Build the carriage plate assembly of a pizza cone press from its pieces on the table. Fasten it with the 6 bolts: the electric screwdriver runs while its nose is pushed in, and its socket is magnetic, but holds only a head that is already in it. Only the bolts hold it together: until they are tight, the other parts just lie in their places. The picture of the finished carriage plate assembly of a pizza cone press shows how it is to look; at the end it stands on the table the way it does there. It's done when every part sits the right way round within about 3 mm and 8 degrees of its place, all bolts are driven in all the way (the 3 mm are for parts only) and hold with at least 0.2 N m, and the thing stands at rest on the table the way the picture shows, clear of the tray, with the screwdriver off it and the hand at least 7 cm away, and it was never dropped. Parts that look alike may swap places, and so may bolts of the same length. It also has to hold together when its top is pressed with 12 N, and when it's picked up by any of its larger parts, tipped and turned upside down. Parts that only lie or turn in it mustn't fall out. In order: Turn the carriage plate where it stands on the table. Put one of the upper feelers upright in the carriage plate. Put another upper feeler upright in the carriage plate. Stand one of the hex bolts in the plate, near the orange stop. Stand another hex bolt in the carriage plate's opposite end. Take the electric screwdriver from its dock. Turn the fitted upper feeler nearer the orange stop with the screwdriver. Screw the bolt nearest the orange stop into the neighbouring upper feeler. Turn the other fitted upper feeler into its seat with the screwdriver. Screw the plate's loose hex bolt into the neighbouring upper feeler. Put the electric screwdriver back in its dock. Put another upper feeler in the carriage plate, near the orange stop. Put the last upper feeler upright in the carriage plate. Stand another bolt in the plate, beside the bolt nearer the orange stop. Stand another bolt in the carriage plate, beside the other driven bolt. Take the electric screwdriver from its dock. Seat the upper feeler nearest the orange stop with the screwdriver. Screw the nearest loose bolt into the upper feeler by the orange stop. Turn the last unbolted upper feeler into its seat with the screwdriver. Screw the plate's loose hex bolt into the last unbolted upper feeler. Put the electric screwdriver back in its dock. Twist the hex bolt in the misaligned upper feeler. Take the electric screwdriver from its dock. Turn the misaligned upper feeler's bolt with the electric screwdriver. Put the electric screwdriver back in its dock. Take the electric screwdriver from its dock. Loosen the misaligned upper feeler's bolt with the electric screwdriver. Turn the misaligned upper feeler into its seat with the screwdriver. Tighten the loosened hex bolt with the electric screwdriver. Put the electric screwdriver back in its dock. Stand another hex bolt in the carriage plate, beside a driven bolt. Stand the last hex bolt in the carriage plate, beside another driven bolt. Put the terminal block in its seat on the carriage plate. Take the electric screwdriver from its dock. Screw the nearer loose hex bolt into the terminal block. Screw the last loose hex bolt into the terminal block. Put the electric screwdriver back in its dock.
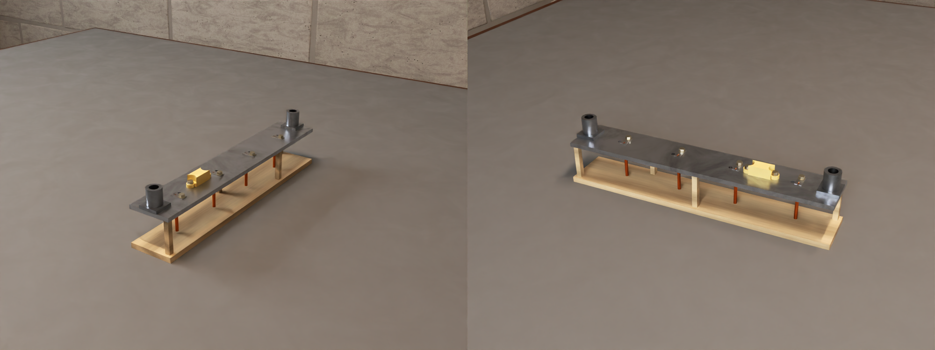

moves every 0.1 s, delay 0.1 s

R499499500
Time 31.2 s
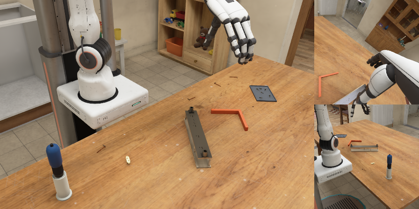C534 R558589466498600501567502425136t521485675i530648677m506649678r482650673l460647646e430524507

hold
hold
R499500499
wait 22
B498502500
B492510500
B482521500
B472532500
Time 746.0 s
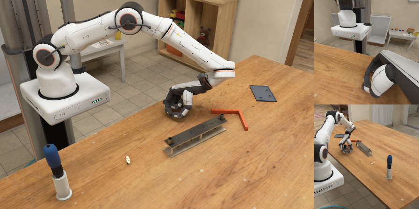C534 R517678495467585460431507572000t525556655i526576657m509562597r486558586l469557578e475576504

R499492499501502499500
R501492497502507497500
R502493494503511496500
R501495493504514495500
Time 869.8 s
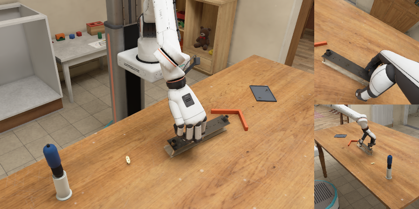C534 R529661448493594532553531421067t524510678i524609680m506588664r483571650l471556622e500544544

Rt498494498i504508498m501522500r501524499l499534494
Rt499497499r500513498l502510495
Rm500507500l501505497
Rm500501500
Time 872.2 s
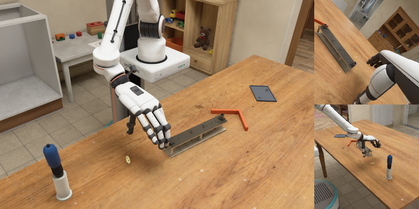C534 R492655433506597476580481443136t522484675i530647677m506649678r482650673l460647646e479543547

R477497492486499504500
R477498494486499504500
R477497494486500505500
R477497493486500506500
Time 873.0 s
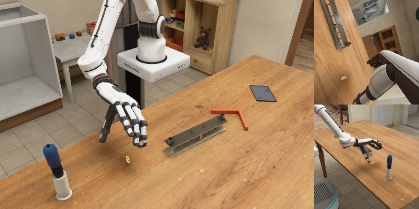C534 R471652424493579439585472455136t522484675i530647677m506649678r482650673l460647646e472544549

R478499494488503511500
R478498493489503512500
R479497492489503513500
R480497491489503513500
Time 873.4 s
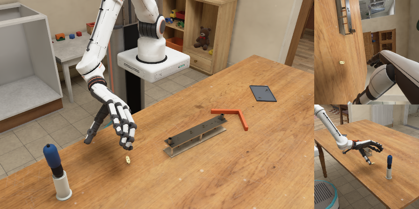C534 R460651420480564426587477457136t522484675i530647677m506649678r482650673l460647646e470544549

R479499492490504514500
R479500493490504514500
R479499494491504515500
R478497494492505516500
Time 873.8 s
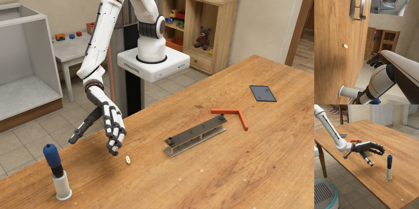C534 R450650416465546419589488455136t522484675i530647677m506649678r482650673l460647646e469546547

R479497493493505516500
R480499492493505516500
R479499490494505515500
R479498488495505514500
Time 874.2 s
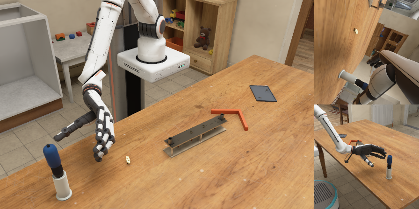C534 R440649412450527418586504449136t522484675i530647677m506649678r482650673l460647646e468549544

R482498485497503510500
R488498482
R493499486
R497500492
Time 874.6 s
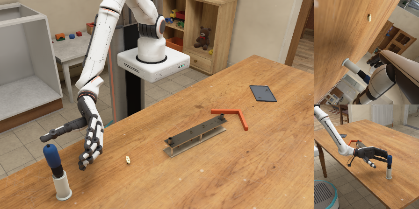C534 R432648406443515419582514445136t522484675i530647677m506649678r482650673l460647646e466554540

R499499497
hold
hold
hold
hold
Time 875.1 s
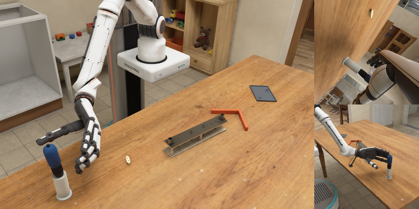C534 R430648403443515419582514445136t522484675i530647677m506649678r482650673l460647646e466555539

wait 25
R499499498
R497499495
R493500488500500499500
R489502480500500498500
R487502475500500497500
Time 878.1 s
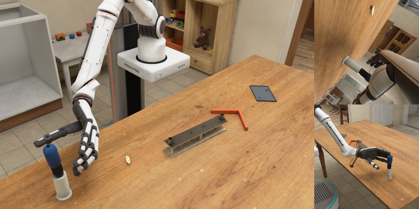C534 R428649400443516419582513445136t522484675i530647677m506649678r482650673l460647646e465557538

R488501473500500497500
R489500476499500498500
R491501481
R493501485500500499500
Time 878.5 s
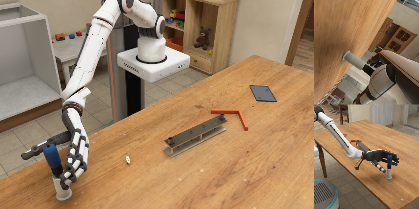C534 R423650388444518419583510445136t522484675i530647677m506649678r482650673l460647646e462566532

R493500487
R494499488
R494500489
R494500489
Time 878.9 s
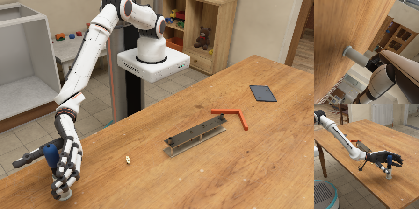C534 R419651381444519420583510444136t522484675i530647677m506649678r482650673l460647646e461572529

R494499490
R495499492
R497498495
hold
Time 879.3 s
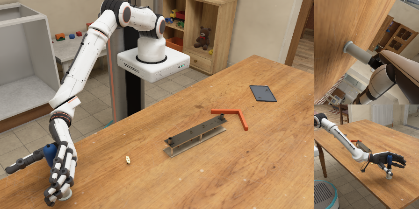C534 R417651376444519420583510444136t522484675i530647677m506649678r482650673l460647646e460578527

R500498500
hold
hold
hold
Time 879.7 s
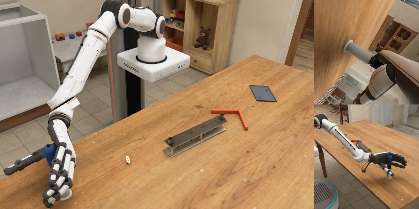C534 R416651376444518419583510444136t522484675i530647677m506649678r482650673l460647646e459579526

Rt501502501i500495502m500499500
Rt508525505i500454501m500477499r500490502l500499501
Rt518554502i500414471m501428476r501444495l502473509
Rt520582485i499419427m502413438r503406453l507426498
Rt518579468i504465418m501439424r503420417l510408458
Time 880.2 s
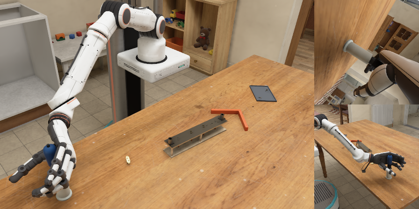C534 R416651376444518419583509444040t535523680i526574663m507595666r483611672l461629653e459579526

Rt508553469i500500446m501481444r503465423l506440425
Rt504518484i499505482m500498474r501497462l501482438
Rt501508493i499502494m500501489l499502474
Rt500503497i499502494m500502490r500501493l500504490
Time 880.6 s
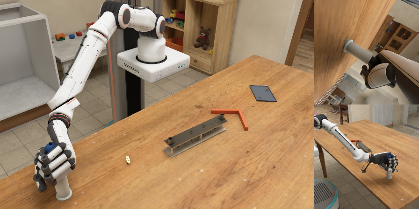C534 R416651375444518419582509444000t548585650i530558596m508556599r486550592l469549588e459579526

R501498503500499500500t501505497i499502493m500503491r500502493l500503491
R501497503t500505496i499503493m500504490r500503492l501504490
R501495503t501504498i499503493m500504490r500503491l501505490
R500490503t500503498i500504493m500505490r500504491l501506489
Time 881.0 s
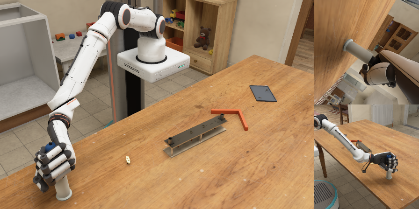C534 R416651375443517419582509444000t549590646i529557593m508554596r486550589l469548586e459579526

R500485502i500505493m500506490r499505491l501507489
R501482502i500505493m500506490r499505491l501507488
R501481502i500506493m500507490r499506490l500508487
R501480502r499507490
